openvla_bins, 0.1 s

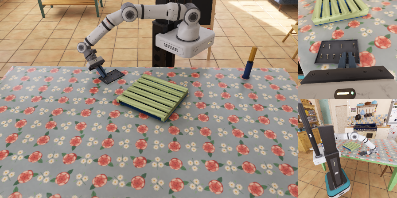R -290 -156 1588, 60 80 1, -65 49 -58, 7. Base. Camera 1672, 0 -77 -64

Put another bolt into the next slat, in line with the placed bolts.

128 128 128 128 128 128 0 128 128 128
